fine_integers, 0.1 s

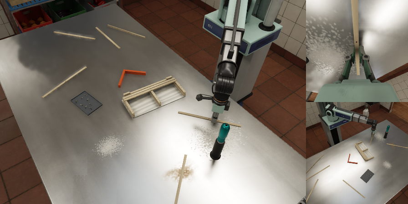R 526 384 16, 1 0 -100, -79 -62 -1, 11. Base. Camera 1202 821 987, -38 -54 -75, -82 58 0
52586,38360,1590,-28207,13749,-64,1060,0,0,0

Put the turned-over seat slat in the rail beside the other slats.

52888,37837,4249,-28187,13758,-71,681,0,0,0
